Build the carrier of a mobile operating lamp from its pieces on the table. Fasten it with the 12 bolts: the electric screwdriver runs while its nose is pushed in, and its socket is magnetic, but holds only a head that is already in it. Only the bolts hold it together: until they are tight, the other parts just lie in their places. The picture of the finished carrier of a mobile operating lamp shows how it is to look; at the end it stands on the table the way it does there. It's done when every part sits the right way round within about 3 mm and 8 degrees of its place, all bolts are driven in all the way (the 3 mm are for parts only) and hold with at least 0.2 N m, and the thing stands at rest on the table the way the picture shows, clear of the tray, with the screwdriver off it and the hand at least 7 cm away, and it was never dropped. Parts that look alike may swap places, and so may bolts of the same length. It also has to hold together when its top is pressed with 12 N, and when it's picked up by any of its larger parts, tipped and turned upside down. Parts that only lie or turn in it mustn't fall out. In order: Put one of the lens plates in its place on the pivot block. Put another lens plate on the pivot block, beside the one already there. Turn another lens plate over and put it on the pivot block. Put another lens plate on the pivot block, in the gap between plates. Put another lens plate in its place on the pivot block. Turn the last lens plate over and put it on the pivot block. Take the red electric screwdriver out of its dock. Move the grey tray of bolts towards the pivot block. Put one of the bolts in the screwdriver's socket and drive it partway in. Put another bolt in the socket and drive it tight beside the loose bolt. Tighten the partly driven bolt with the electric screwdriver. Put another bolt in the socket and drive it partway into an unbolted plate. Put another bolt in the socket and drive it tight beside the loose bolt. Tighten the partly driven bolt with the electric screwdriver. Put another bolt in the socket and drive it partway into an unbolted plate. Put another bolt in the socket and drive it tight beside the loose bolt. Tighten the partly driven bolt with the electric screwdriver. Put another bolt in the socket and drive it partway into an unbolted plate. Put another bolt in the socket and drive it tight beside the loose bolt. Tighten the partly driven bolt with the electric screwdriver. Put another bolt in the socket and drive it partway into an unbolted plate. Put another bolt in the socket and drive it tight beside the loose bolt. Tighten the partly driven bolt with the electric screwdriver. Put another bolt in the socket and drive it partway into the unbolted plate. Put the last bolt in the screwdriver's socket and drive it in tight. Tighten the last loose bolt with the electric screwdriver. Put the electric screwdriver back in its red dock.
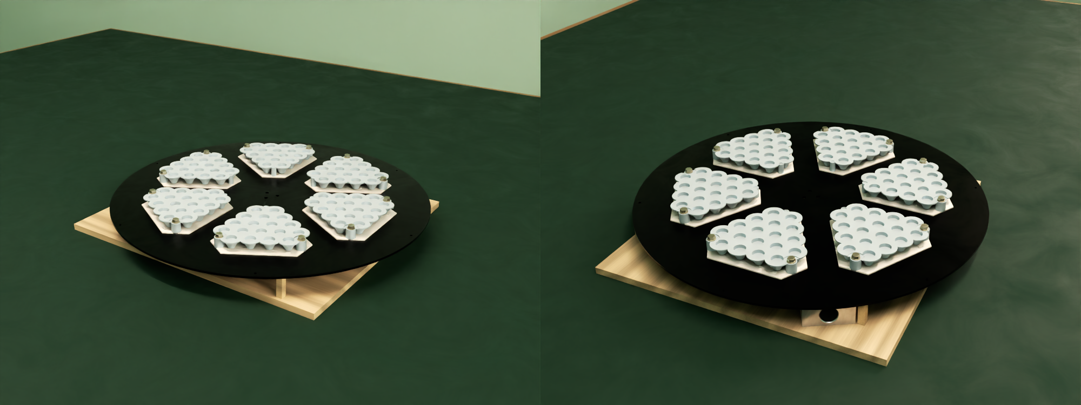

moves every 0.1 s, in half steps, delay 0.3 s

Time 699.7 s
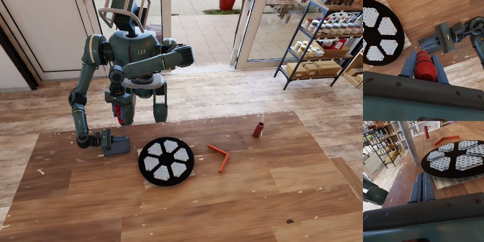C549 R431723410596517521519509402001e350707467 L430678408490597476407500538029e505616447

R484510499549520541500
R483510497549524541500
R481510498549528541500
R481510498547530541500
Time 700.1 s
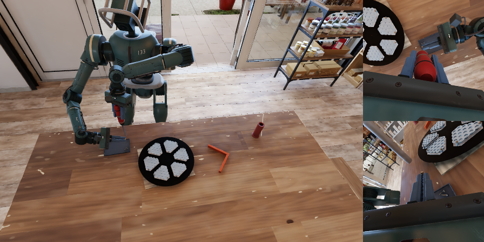C549 R428726410592535519502545411001e344702466 L430678408490597476407500538029e505616447

R484510499545532540500
R484510499543536538500
R482508500541538538500
R482508500541542538500
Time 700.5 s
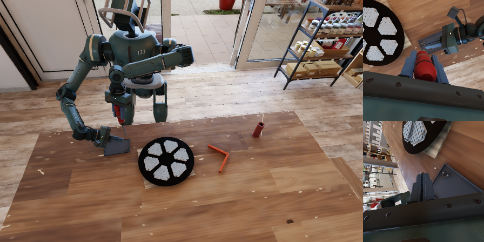C549 R424728409582555517467569435001e338695464 L430678408490597476407500538029e505616447

R482508500538544537500
R482510500534546536500
R482510500532548536500
R481510498530552537500
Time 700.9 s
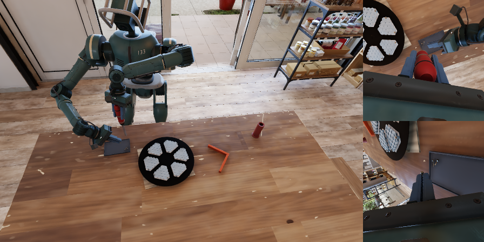C549 R420730409569571514433570473001e336688461 L430678408490597476407500538029e505616447

R479510498528556537500
R478508501526558537500
R478508501521558534500
R479508498519558533500
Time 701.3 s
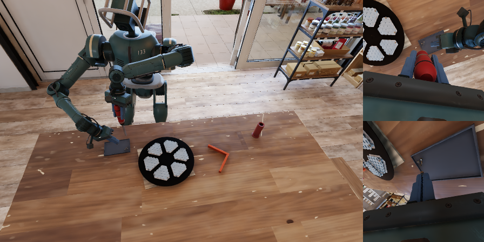C549 R416733409552585510415550518001e335682458 L430678408490597476407500538029e505616447

R481506498515560532500
R479506498513560532500
R479506498509560531500
R479508498504560530500
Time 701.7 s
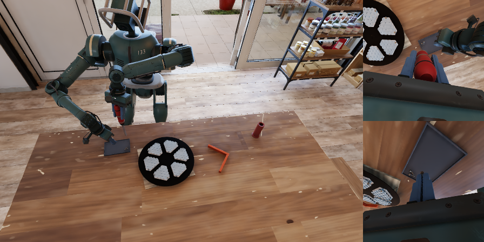C549 R411735409532594506423522560001e336678455 L430678408490597476407500538029e505616447

R482510500501556526500
R482514502501550522500
R488522500499538516500
R494530499500524512500
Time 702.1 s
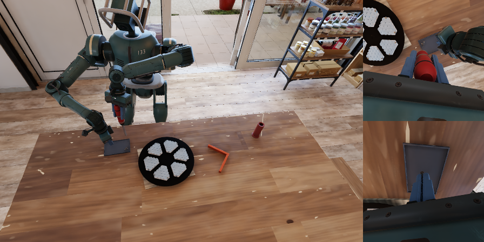C549 R406736409512599502455504589001e339675452 L430678408490597476407500538029e505616447

R498534498499512506500
R497530496
R498520498
R500512500
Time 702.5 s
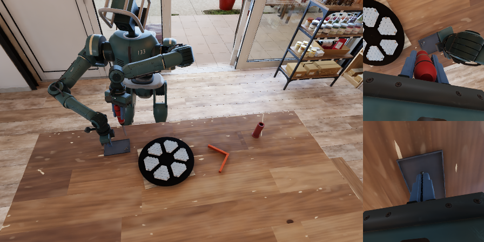C549 R404741409500600501478499598001e342676451 L430678408490597476407500538029e505616447

R500506500
R500502500500500500514
R500500500500500500506
hold
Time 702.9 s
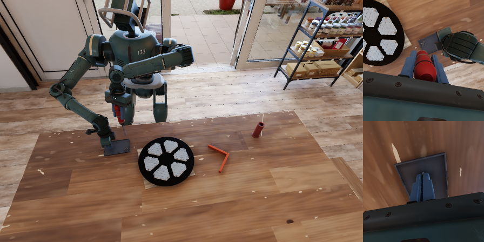C549 R404745409500600500479500598001e343678451 L430678408490597476407500538029e505616447

R500502500
R500504500
R500504500
R498504500
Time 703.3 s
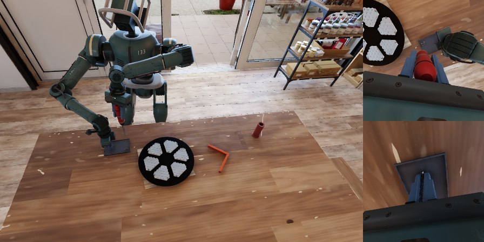C549 R404746409500600500479500598005e343678451 L430678408490597476407500538029e505616447

hold
hold
R498500498
R496500499
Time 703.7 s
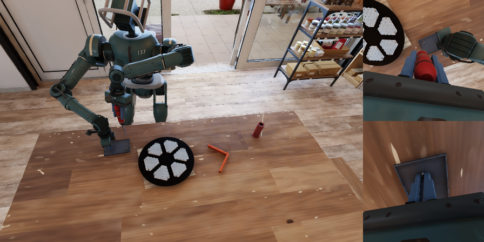C549 R403747409500600500479500598005e343679451 L430678408490597476407500538029e505616447

hold
R498500500500500500495
hold
hold
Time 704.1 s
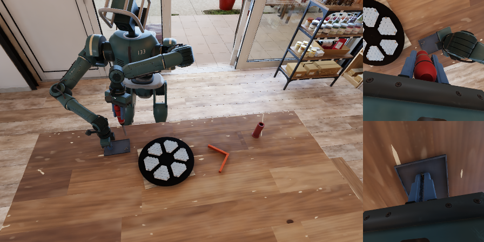C549 R403747409500600500479500598005e343679452 L430678408490597476407500538029e505616447

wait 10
R500494500
R502486502
R502474500500498498500
R504468499502494498500
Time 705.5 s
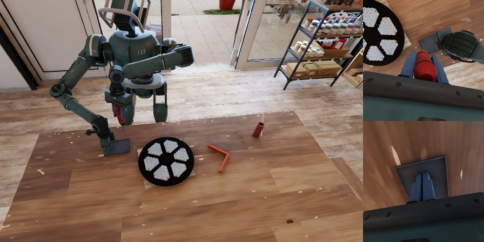C549 R403747409500600500479500598001e343679452 L430678408490597476407500538029e505616447

R506466501503484493500
R508472500501472487500
R513482501500460480500
R516488501499448476500
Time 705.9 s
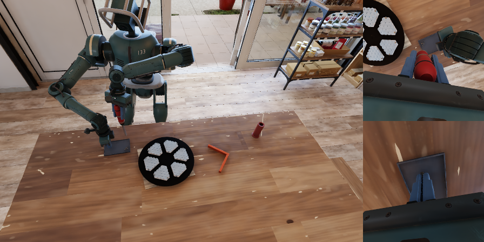C549 R403742409501600500477500597001e342677451 L430678408490597476407500538029e505616447

R521492502496442472500
R521494502494440471500
R521492504491440469500
R519492504487442468500
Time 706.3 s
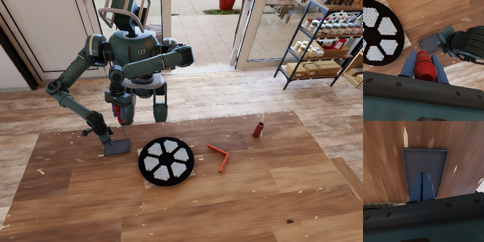C549 R406737409512599502455504589001e339676453 L430678408490597476407500538029e505616447

R519490502485442466500
R521492502481442467500
R521492502477444466500
R519492502477448466500
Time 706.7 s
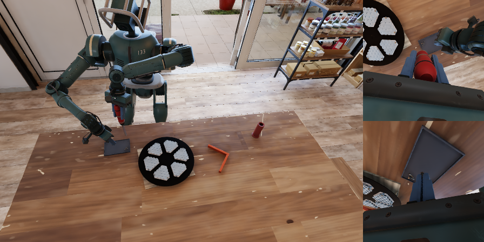C549 R410736409532594507423522560001e336678456 L430678408490597476407500538029e505616447

R518490500475450466500
R521490502473452467500
R521490502468454466500
R519488502466456462500
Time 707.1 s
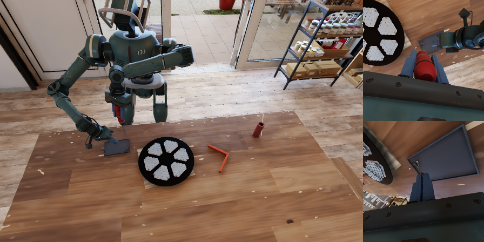C549 R415734409554584511416552514001e335683458 L430678408490597476407500538029e505616447

R519488502464456463500
R521488502459458462500
R521488502457462462500
R519488502457464462500
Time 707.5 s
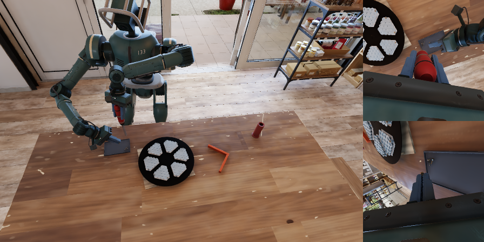C549 R420731409570570515435570472001e335688461 L430678408490597476407500538029e505616447

R518488500455466460500
R518488500453470459500
R516488501451474459500
R516488501451476459500
